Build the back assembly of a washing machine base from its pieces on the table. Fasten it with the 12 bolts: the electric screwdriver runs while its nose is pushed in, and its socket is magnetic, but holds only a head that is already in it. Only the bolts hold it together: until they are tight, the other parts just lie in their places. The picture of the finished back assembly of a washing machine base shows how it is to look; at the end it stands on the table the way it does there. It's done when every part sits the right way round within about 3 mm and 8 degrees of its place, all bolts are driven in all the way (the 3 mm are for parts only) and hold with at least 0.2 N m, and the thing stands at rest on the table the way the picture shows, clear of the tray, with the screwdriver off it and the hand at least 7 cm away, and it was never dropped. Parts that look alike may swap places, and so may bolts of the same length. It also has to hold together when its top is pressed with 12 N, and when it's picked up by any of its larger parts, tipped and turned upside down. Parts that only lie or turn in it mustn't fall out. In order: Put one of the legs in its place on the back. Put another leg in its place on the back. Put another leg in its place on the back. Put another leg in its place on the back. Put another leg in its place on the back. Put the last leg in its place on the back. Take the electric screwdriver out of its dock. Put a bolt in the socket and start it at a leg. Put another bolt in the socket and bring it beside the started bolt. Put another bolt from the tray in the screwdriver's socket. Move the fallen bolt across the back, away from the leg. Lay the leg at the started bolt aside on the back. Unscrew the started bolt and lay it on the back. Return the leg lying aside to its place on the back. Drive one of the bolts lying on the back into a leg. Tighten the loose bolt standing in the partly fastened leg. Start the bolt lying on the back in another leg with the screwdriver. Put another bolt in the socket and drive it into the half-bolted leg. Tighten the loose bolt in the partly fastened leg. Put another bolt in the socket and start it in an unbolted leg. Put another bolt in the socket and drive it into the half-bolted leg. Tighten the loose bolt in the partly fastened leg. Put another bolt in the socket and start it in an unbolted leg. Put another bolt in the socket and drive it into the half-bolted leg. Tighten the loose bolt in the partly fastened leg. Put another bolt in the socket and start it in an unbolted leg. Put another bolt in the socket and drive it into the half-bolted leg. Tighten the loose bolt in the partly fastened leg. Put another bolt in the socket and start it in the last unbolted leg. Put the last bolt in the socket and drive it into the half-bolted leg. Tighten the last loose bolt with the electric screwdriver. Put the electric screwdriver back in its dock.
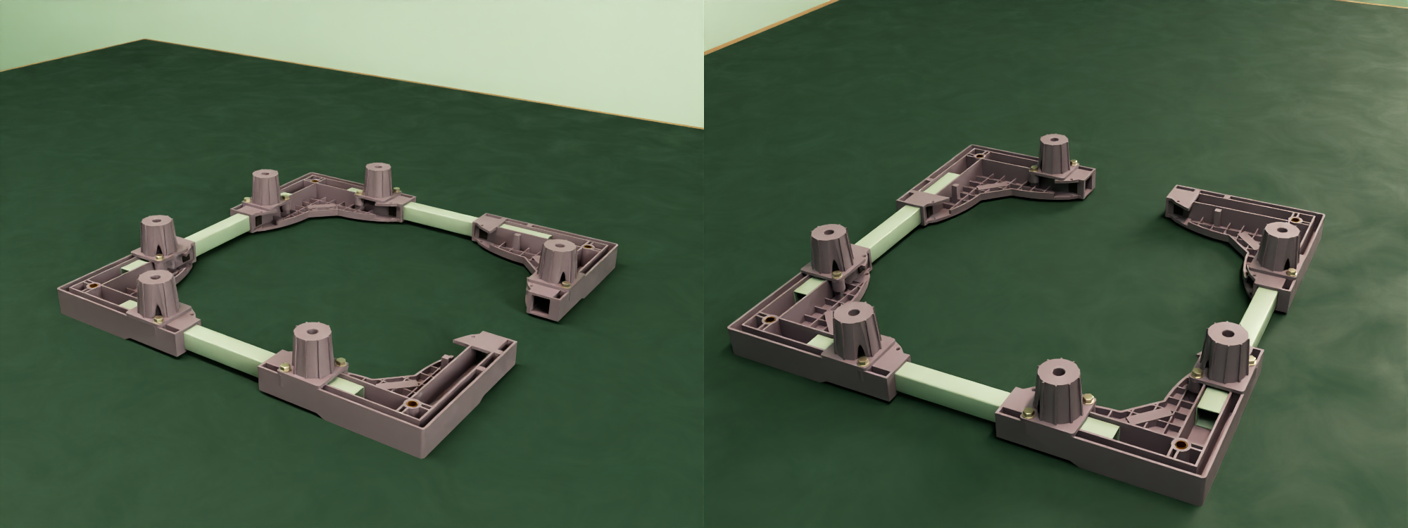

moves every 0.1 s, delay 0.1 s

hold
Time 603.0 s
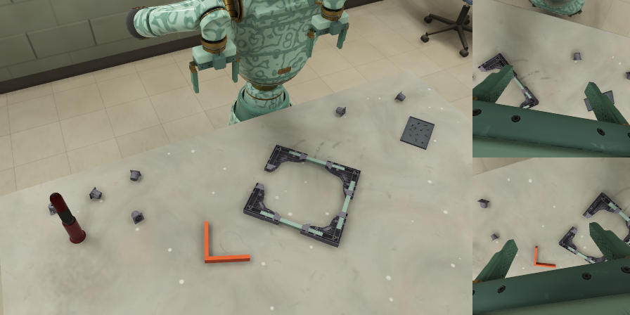C548 R482683488499600500591501541110e426655526 L571693545500600500591500541110e636632575

R500499501
hold
L500499501
R500500500
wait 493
R500501501 L500502500e499498501
R500508500 L500508500e496494504
R500517499 L500516500e495496505
R501522499 L500521499e496503503
